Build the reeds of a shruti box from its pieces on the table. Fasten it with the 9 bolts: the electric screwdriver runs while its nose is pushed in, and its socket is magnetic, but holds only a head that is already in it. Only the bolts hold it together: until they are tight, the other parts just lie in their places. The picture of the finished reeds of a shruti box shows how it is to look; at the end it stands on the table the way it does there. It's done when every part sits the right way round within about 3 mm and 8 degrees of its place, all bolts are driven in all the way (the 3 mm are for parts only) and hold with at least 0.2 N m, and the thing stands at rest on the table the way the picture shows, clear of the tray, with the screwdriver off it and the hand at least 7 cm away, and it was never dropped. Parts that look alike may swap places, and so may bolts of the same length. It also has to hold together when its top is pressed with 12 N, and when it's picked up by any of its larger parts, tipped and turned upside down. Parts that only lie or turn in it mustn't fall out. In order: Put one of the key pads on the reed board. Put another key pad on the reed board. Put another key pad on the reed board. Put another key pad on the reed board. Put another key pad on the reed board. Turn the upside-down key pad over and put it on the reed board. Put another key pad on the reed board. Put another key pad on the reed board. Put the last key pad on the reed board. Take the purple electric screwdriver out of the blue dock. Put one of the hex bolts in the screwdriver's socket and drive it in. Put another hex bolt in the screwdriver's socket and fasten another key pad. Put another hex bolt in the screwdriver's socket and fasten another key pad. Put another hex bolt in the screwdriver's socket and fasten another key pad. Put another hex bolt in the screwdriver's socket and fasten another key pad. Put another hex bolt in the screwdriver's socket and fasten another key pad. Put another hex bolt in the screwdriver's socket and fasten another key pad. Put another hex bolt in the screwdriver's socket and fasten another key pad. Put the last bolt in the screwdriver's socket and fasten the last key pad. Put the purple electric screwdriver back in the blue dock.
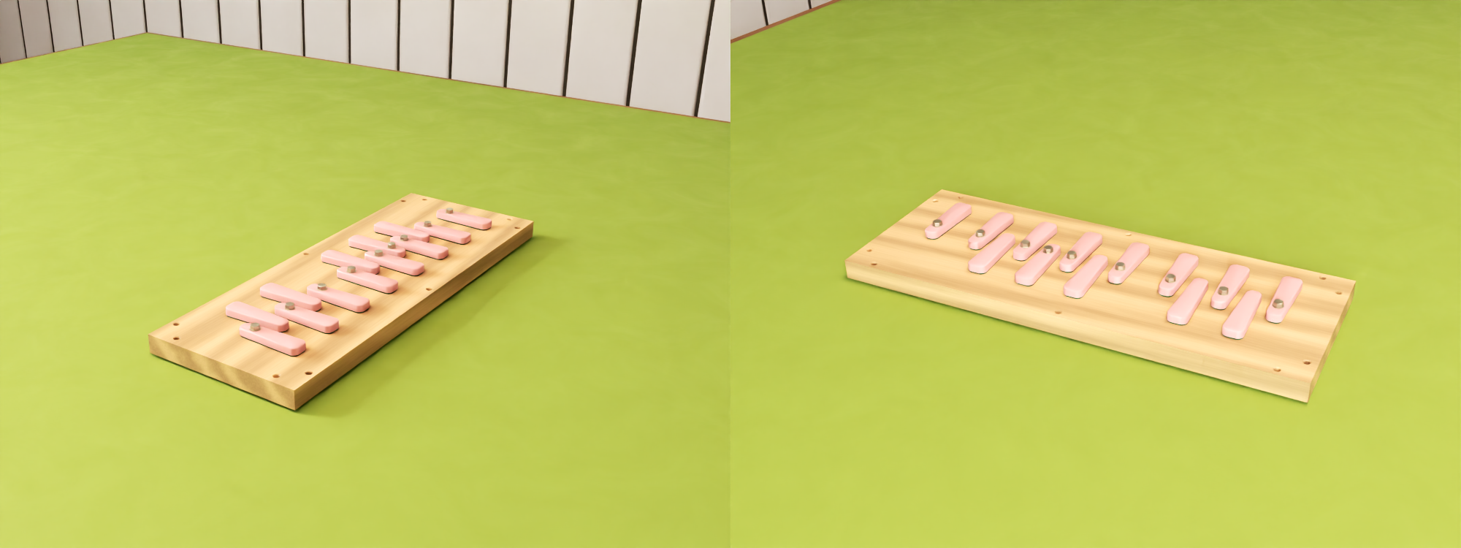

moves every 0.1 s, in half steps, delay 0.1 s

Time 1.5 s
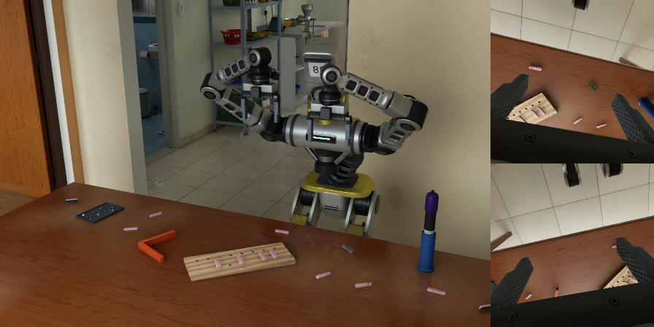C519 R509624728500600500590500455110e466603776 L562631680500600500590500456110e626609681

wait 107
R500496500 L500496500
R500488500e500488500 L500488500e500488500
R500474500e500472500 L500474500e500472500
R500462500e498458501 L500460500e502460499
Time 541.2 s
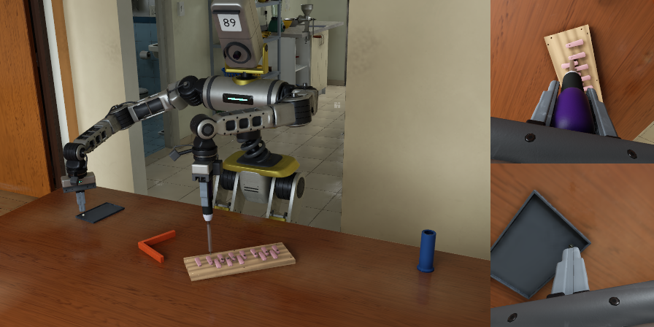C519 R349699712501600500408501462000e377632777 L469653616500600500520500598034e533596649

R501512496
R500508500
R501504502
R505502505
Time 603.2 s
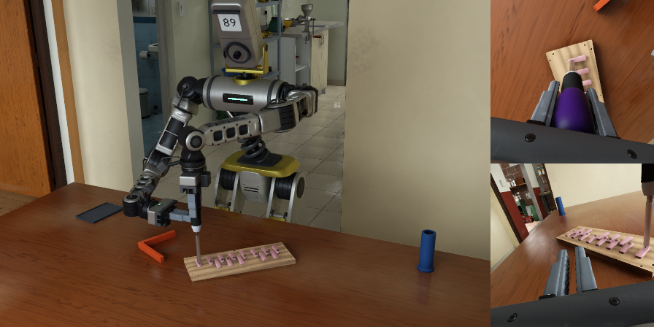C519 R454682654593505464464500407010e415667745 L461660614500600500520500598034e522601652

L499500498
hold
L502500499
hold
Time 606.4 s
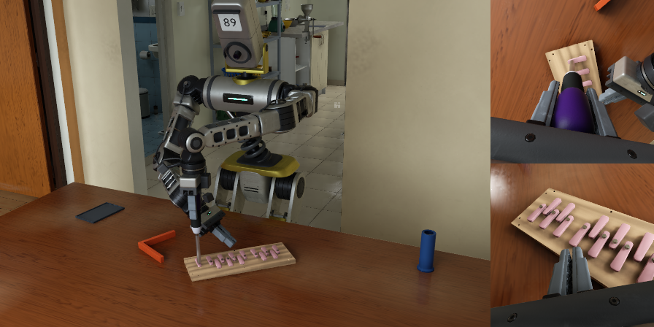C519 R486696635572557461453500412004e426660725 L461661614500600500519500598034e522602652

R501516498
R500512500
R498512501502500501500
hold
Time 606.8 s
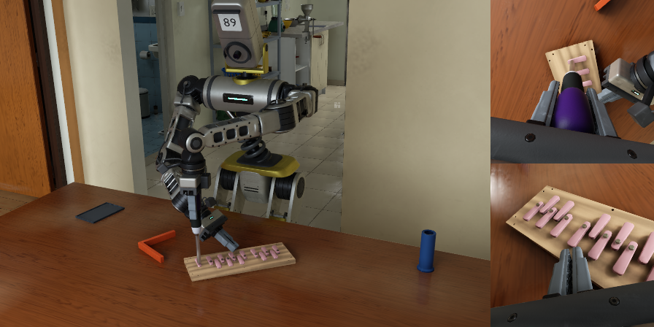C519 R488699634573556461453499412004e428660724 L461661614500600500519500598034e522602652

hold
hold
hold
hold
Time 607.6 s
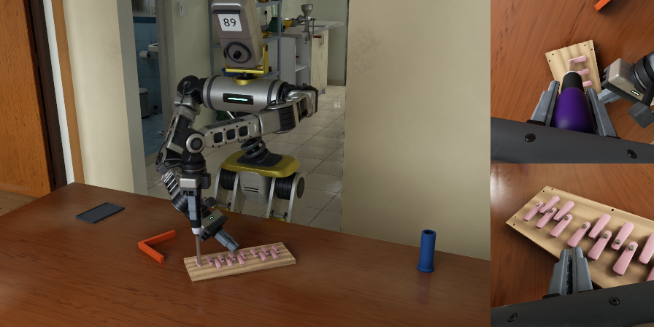C519 R488699634573556461453500412004e428660724 L461662614500600500519500598034e522602652

hold
hold
hold
hold
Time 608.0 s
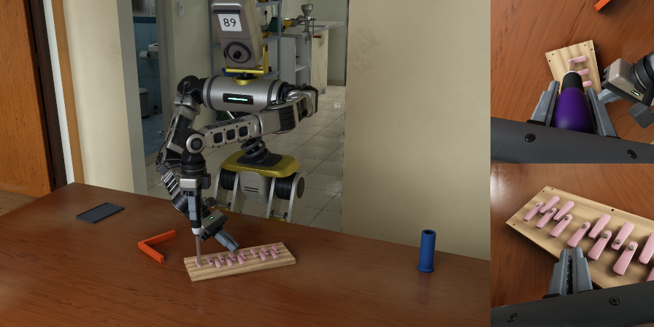C519 R488699634573556461453500412004e428660724 L461662614500600500519500598034e522602652

hold
hold
hold
hold
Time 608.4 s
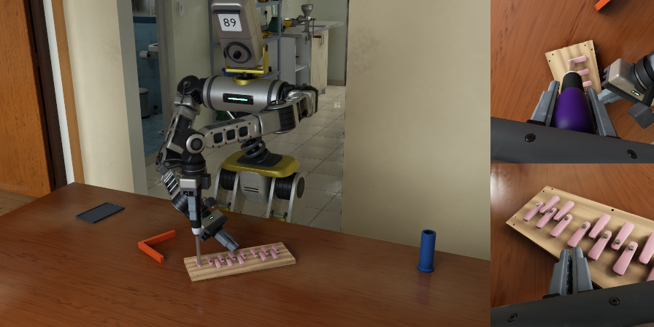C519 R488699634573556461453500412004e428660724 L461662614500600500519500598034e522602652

hold
hold
hold
hold
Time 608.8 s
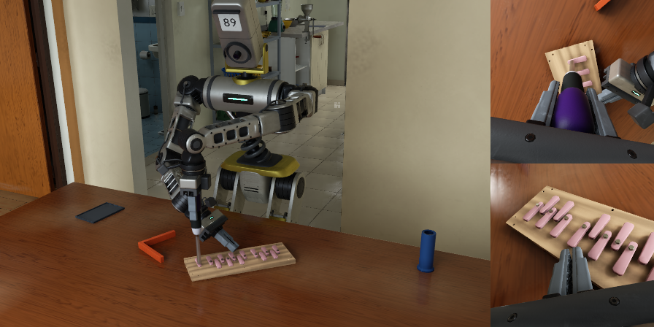C519 R488699634573556461453500412004e428660724 L461662614500600500519500598034e522602652

hold
hold
hold
hold
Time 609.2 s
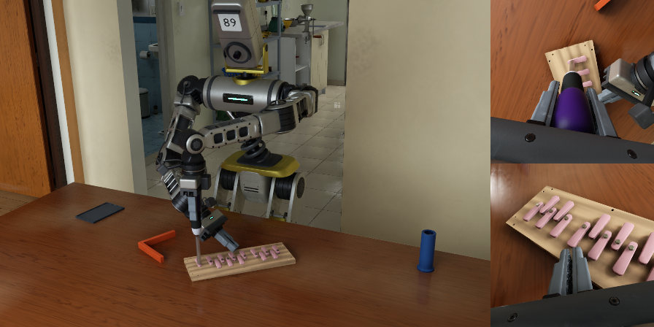C519 R488699634573556461453500412004e428660724 L461662614500600500519500598034e522602652

hold
hold
hold
hold
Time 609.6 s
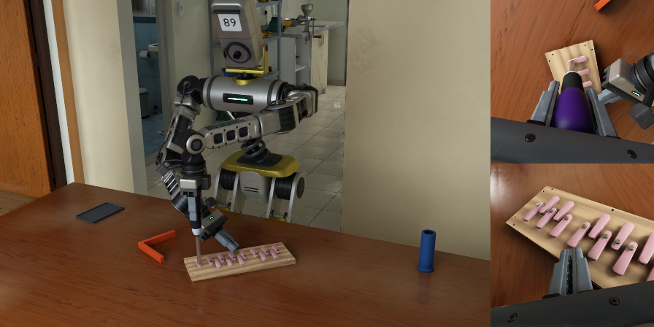C519 R488699634573556461453500412004e428660724 L461662614500600500519500598034e522602652

L500512500
hold
hold
hold
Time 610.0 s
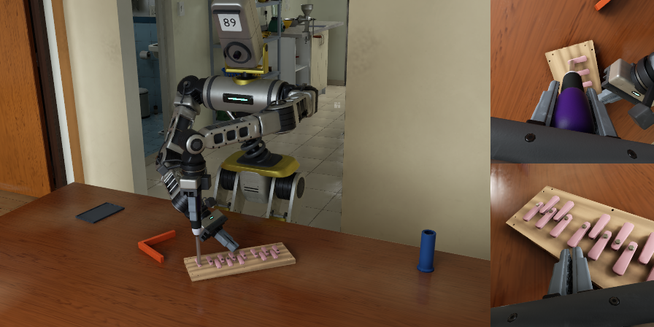C519 R488699634573556461453500412004e428660724 L461662614500600500519500598034e522602652

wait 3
L499508498
L499504498
L500500500
L500498500
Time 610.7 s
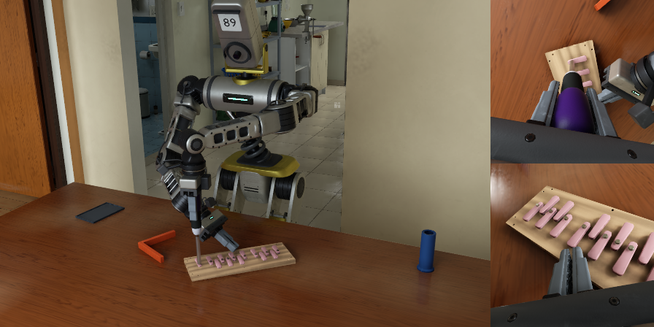C519 R488699634573556461453500412004e428660724 L461662614500600500519500598034e522602652

L500500500
hold
hold
hold
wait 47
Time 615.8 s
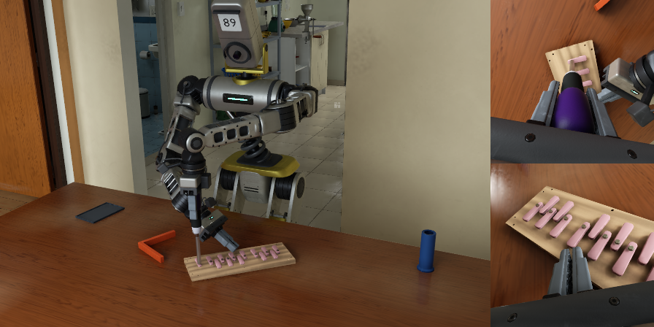C519 R488699634573556461453500412004e428660724 L461661614500600500520500598034e522602652

hold
hold
hold
L500500500
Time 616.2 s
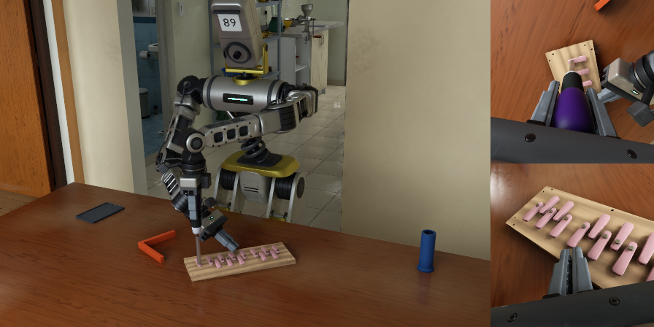C519 R488699634573556461453500412004e428660724 L461661614500600500520500598034e522602652

L500498500
L500492500
L499480498
L499464498
L499440498
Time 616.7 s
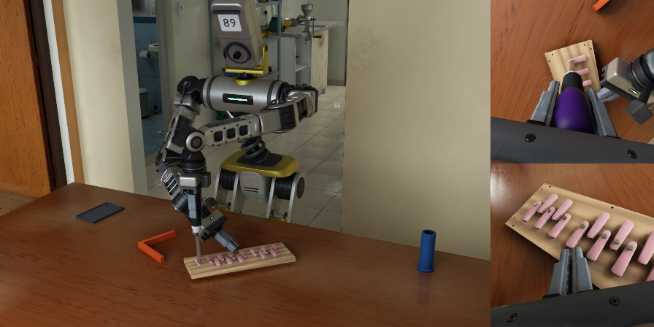C519 R488699634573556461453500412004e428660724 L461659614500600501519499598034e522601652

L499430502
R495502505 L502420499
R492492508 L512420497
R480478511505502503500 L532436489500498500500
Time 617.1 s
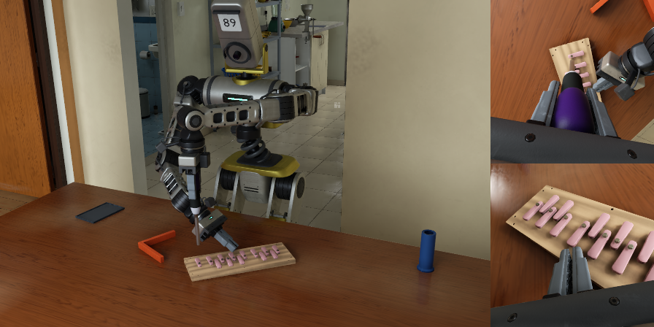C519 R487699634572557461453500412004e427660724 L461644614500600500520500598034e522594653

R465466518506502507500 L557458483
R443468528511504511500 L582478474500498500500
R425476539518506514527 L596488470500496500500
R415482546521508517500 L602496473e589492491
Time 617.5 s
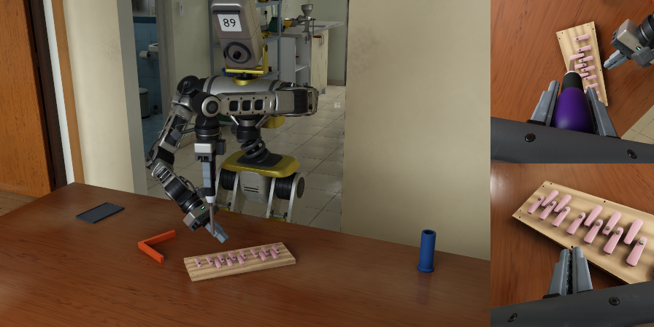C519 R478692639568564463450503413004e419659727 L475636609500600500518500598034e531590651

R411482547522510519500e441482528 L603496475502498499500
R408482550522510519500 L602494477502496499500
R408482551522510519500 L600494478
R407482554522510519500 L601494481500498500500
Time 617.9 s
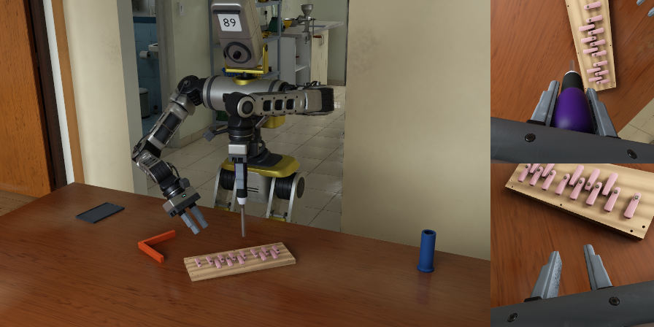C519 R459688649556577470443509418031e406655733 L496635604500600501516499599034e550589650

R407482554520510521500 L601494483500498500500
R407480556520512521500 L602494487500496500500
R408480558520512521500 L601496490500496500500
R408482560520512521500 L601496492
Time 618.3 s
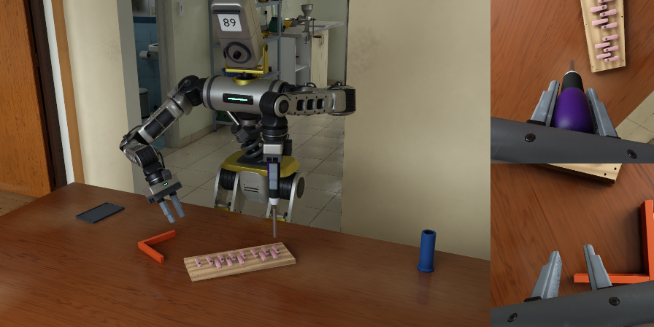C519 R439684661540589478435511425031e395648740 L518634600500600500514500599034e566590652

R408482560518512522500 L602496493500498500500
R408482560518512520500e467474538 L600496496500496500500
R410482559518512520500 L601496498
R410482559516514523500 L601496500500498500500
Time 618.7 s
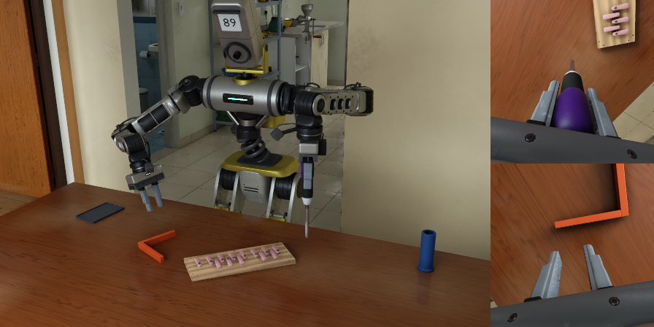C519 R420680674524596487426509433031e386642748 L540634599499600500511500599034e579592657

R410480559517514524500 L602494502500496500500
R414480558514514523500 L600492504
R422480556514512521500 L600494504500496500500e539502529
R439484543510508516500 L601494506
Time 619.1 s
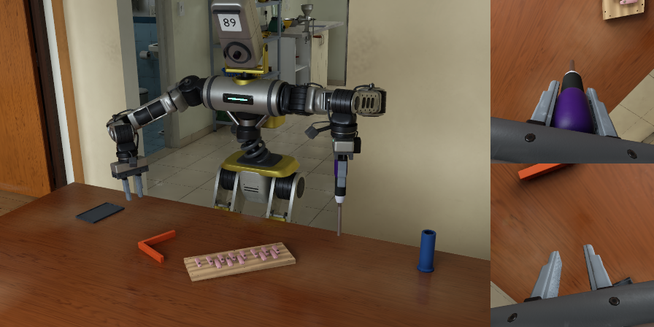C519 R401676686507600496419503442031e380635756 L562633599499600500510500600034e590594663

R460490529507506511500 L600494510500498500500
R481496513 L599494513499498498500
L599496515500496500500
L600496517502496499500
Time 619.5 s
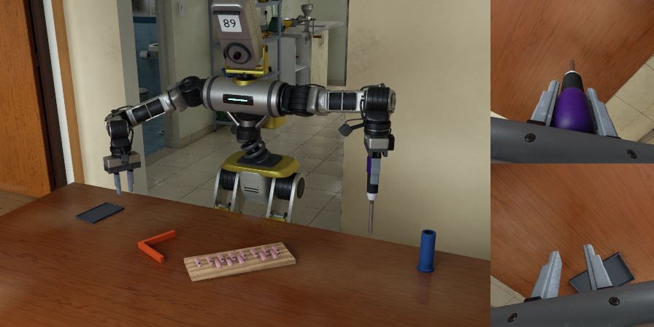C519 R394674692500600500417500445031e378632761 L583632601499600500508500600034e598595669

R500500500 L600496519
L598494519499498498500
L599496523500496500500
L598498526500496500500
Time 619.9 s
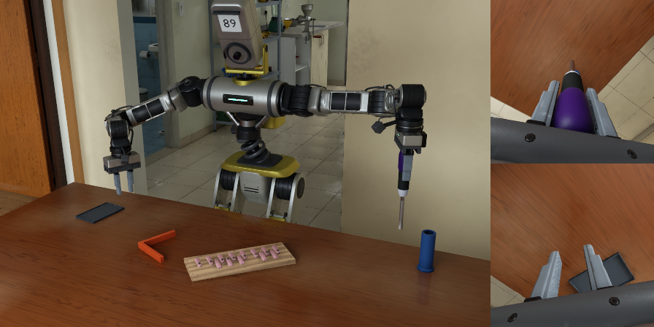C519 R394674692500600500417500445031e378632761 L605632605499600501505499600034e602597674

L594498527
L572496522499498498500
L547496514
L522496506
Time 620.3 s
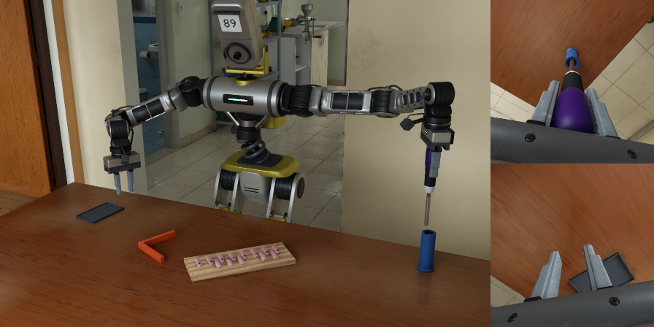C519 R394674692500600500417500445031e378632761 L622632610499600500503500600034e605598677

L504496501500500500500
L498498501
hold
hold
hold
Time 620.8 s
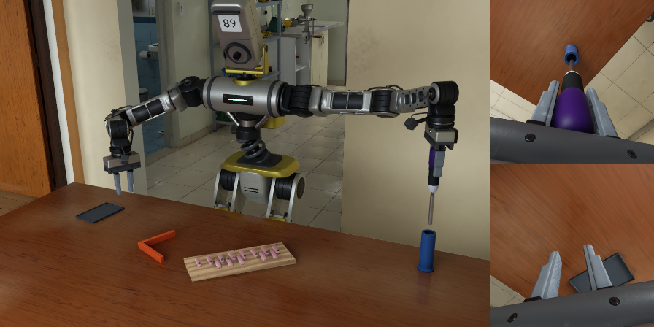C519 R394674692500600500417500445031e378632761 L624632611499600500503500600034e605598677

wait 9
L500500500
L500506500
L498518501
L498532501
L499546498
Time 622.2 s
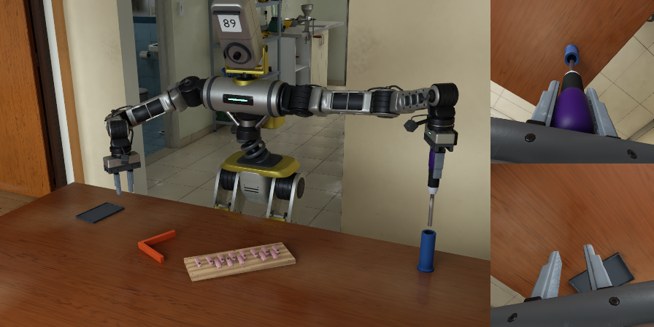C519 R394674692500600500417500445031e378632761 L624634611499600501503500600034e605599677

L500556500
L500562500
L500566500
L500566500
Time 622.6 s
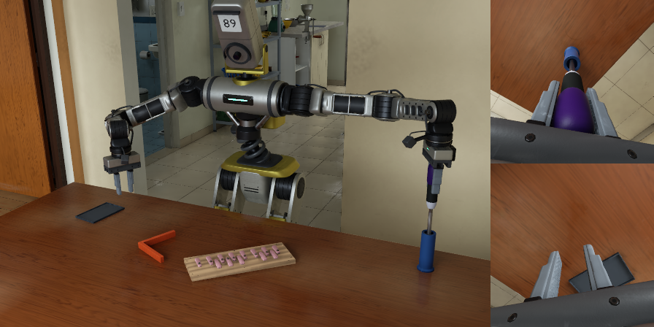C519 R394674692500600500417500445031e378632761 L624646611499600501503500600034e607602679

L500560500
L501550502
L500534500
L500522500
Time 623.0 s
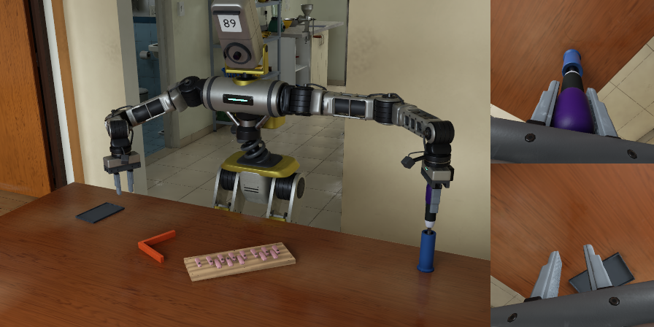C519 R394674692500600500417500445031e378632761 L624659611499600501503500600034e608605681

L498518501
L501516502
L501512502
L500506500
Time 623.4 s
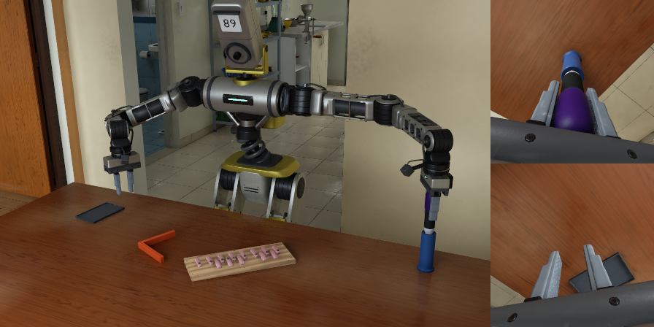C519 R394674692500600500417500445031e378632761 L624664611499600500503500600034e608605681

L498502501
hold
hold
hold
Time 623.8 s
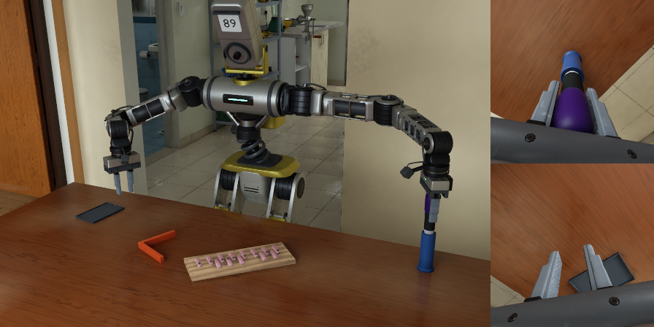C519 R394674692500600500417500445031e378632761 L624665611499600500503500600034e608606681

hold
hold
hold
L500500500500500500532
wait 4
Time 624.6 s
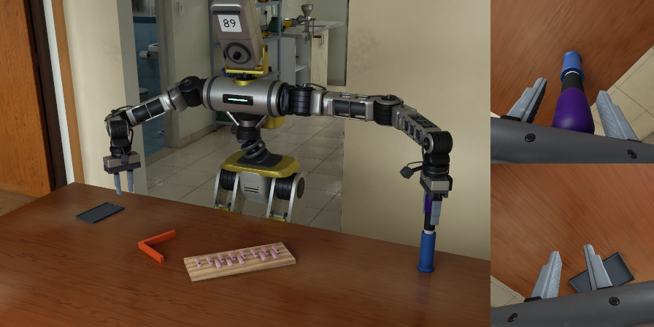C519 R394674692500600500417500445031e378632761 L624665611499600500503500600066e608606681

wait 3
L500492500
L500478500
L500460500
L499442498
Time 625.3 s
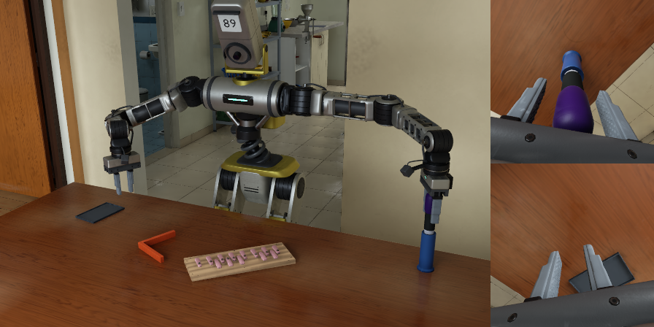C519 R394674692500600500417500445031e378632761 L624663611499600500503500600066e608605681

L499428498
L498420501e494478493
L500420500
L500426500
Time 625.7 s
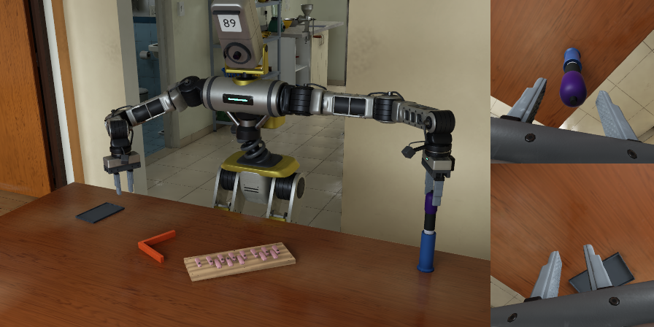C519 R394674692500600500417500445031e378632761 L624649611499600500503500600066e608603680

L500440500
L500456500
L500474500
L500490500
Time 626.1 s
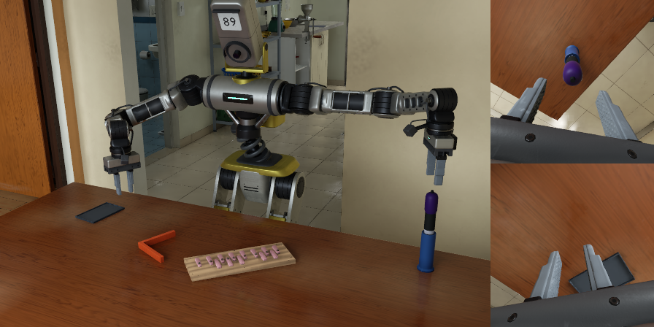C519 R394674692500600500417500445031e378631761 L624635611499600500503500600066e606599678

L500498500
hold
hold
hold
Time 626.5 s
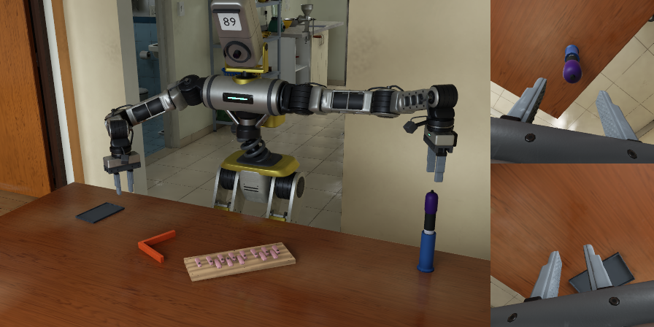C519 R394674692500600500417500445031e378631761 L624634611499600500503500600066e605599677

hold
hold
hold
hold
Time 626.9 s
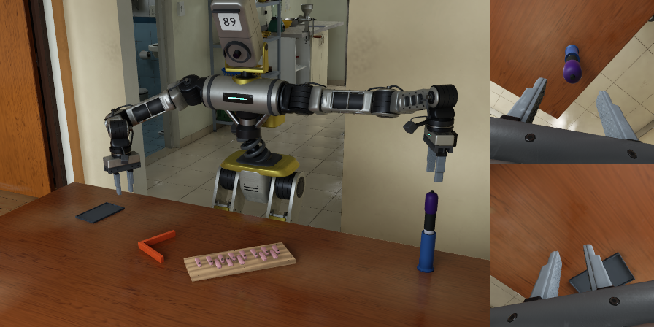C519 R394674692500600500417500445031e378631761 L624634611499600500503500600066e605599677

hold
hold
hold
hold
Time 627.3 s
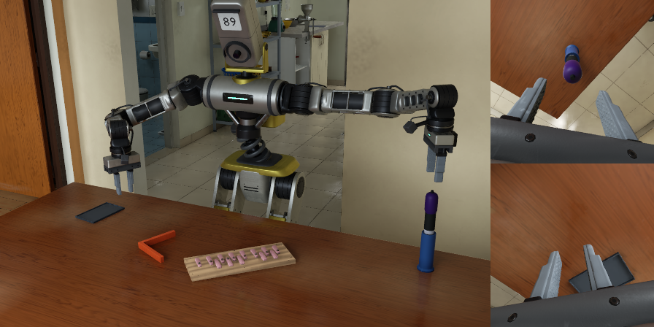C519 R394674692500600500417500445031e378631761 L624634611499600500503500600066e605599677

done
